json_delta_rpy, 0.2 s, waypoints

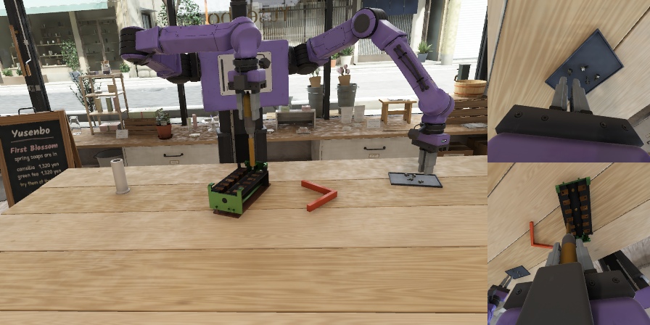R 484 -47 268, 0 1 -100, -59 -81 -1, 30. L 506 505 49, -1 -1 -100, -98 -18 1, 12. Base. Camera 1412 -186 475, -93 12 -35, 14 99 -6

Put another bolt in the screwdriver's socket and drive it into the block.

{"right": {"position": {"x": -0.3, "y": -0.1, "z": -3.5}, "rotation": {"roll": -0.3, "pitch": 0.0, "yaw": 0.0}, "grip": 0.00}, "left": {"position": {"x": 0.3, "y": 2.7, "z": -8.0}, "rotation": {"roll": 0.4, "pitch": -0.3, "yaw": 0.0}, "grip": 0.13}, "base": {"forward": 0.1, "left": 0.0, "turn_left": -0.1}}
